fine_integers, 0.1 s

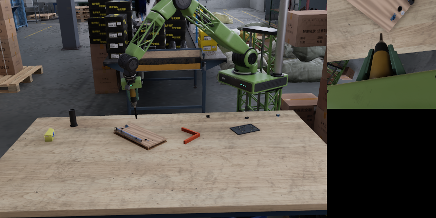R 916 5 184, -13 -14 -98, 90 -43 -6, 34. Base. Camera 1654 1705 845, -45 -82 -37, -87 49 -3
91584,511,18402,26041,16456,-2935,3373,0,0,0

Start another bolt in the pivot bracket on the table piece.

90383,423,18342,24635,18503,-3467,2313,-19,12,0
